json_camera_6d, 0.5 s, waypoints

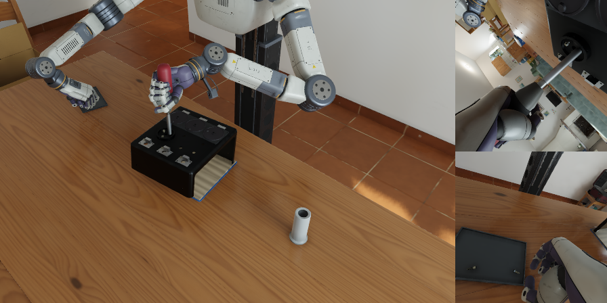R -522 -165 1429, -10 63 77, 98 -9 20, 4, tips 17 33 107, 18 60 108, 7 43 74, -10 40 66, -21 39 60. L -180 -115 1003, -21 70 -69, 96 0 -30, 0, tips 36 -62 104, 19 -34 73, 5 -35 73, -9 -28 70, -21 -27 69. Base. Camera 1611, 0 -75 -66
{"right": {"position": [-0.522, -0.165, 1.429], "rotation": [-0.193, -0.769, 0.609, 0.976, -0.085, 0.202], "gripper": 0.004, "thumb": [0.017, 0.033, 0.107], "index": [0.018, 0.060, 0.108], "middle": [0.007, 0.043, 0.074], "ring": [-0.010, 0.040, 0.066], "little": [-0.021, 0.039, 0.060]}, "left": {"position": [-0.180, -0.115, 1.003], "rotation": [0.204, 0.718, 0.666, 0.955, 0.003, -0.296], "gripper": 0.000, "thumb": [0.036, -0.062, 0.104], "index": [0.019, -0.034, 0.073], "middle": [0.005, -0.035, 0.073], "ring": [-0.009, -0.028, 0.070], "little": [-0.021, -0.027, 0.069]}, "base": [0.000, 0.000, 0.000]}

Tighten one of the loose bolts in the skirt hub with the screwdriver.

{"right": {"position": [-0.522, -0.165, 1.428], "rotation": [-0.193, -0.769, 0.609, 0.976, -0.085, 0.202], "gripper": 0.004, "thumb": [0.017, 0.033, 0.107], "index": [0.018, 0.060, 0.108], "middle": [0.007, 0.044, 0.074], "ring": [-0.010, 0.040, 0.066], "little": [-0.021, 0.039, 0.060]}, "left": {"position": [-0.180, -0.110, 1.008], "rotation": [0.206, 0.718, 0.665, 0.955, 0.001, -0.297], "gripper": 0.000, "thumb": [0.034, -0.073, 0.097], "index": [0.021, -0.043, 0.056], "middle": [0.006, -0.043, 0.051], "ring": [-0.010, -0.042, 0.049], "little": [-0.023, -0.041, 0.047]}, "base": [0.000, 0.000, 0.000]}
